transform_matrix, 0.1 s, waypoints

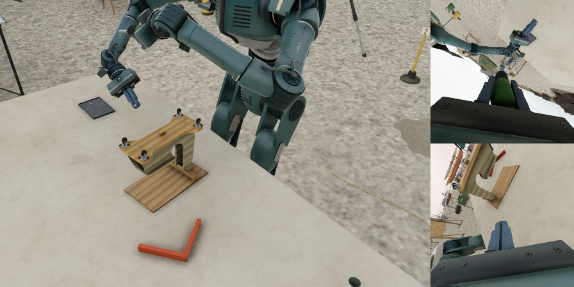R 424 -156 122, 1 85 -52, 73 -36 -58, 2. L 441 1 434, -9 -91 -40, 89 11 -44, 34. Base. Camera 899 927 800, -49 -64 -60, -79 61 0
right matrix: 0.680 0.733 0.006 0.424 0.378 -0.357 0.854 -0.156 0.629 -0.579 -0.520 0.122; gripper: 0.002
left matrix: -0.443 0.892 -0.090 0.441 0.399 0.106 -0.911 0.001 -0.803 -0.439 -0.403 0.434; gripper: 0.034
base: 0.000 0.000 0.000

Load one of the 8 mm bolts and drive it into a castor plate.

right matrix: 0.370 0.929 0.009 0.418 0.359 -0.151 0.921 -0.120 0.857 -0.337 -0.389 0.134; gripper: 0.000
left matrix: -0.143 0.980 -0.136 0.435 0.623 -0.017 -0.782 -0.012 -0.769 -0.196 -0.608 0.420; gripper: 0.000
base: 0.000 0.001 0.000
